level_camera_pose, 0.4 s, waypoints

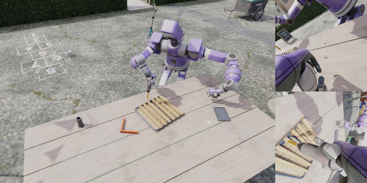R 84 841 1049, -9 63 -77, 91 36 19, 0, tips 70 93 79, 21 38 85, 5 39 74, -12 43 47. L 636 1018 1118, 0 100 1, 84 1 -54, 4, tips 17 -33 106, 18 -61 108, 6 -43 74, -10 -40 66. Base. Camera 1063, -1 64 76, 100 1 0
R521710512491563423591536519000t500500500i500500500m500500500r500500500 L659754529500600501584501446004t500500500i500500500m500500500r500500500 B500500500

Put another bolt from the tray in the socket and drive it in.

Rt494503502i500498495m500500493r499503499 L663744517502600509598500478004i500501500m500500499
